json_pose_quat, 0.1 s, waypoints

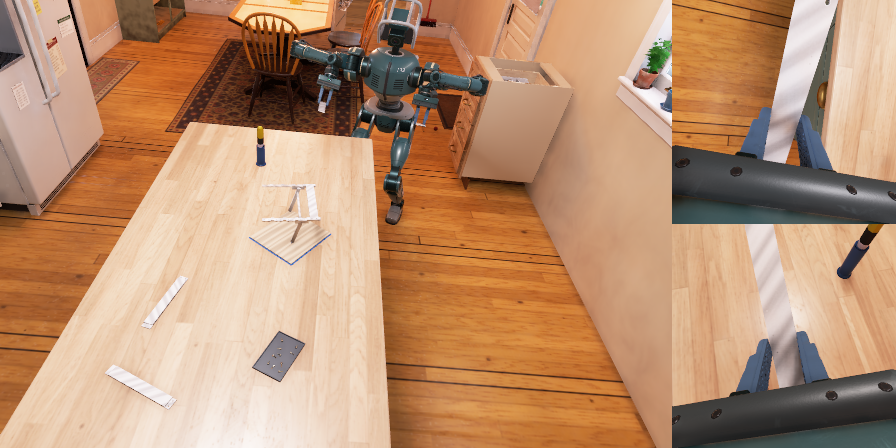R 511 -230 231, 66 0 -75, 22 -96 19, 30. L 507 246 239, 41 0 -91, 18 -98 8, 30. Base. Camera 2457 384 1180, -74 -18 -64, -31 95 9
{"right": {"position": [0.511, -0.230, 0.231], "rotation": [0.052, 0.925, 0.141, 0.348], "gripper": 0.030}, "left": {"position": [0.507, 0.246, 0.239], "rotation": [0.022, 0.973, 0.096, 0.209], "gripper": 0.030}, "base": [0.000, 0.000, 0.000]}

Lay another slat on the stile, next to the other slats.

{"right": {"position": [0.512, -0.231, 0.231], "gripper": 0.020}, "left": {"position": [0.507, 0.245, 0.239], "rotation": [0.022, 0.974, 0.094, 0.204], "gripper": 0.020}, "base": [0.000, 0.013, -0.040]}
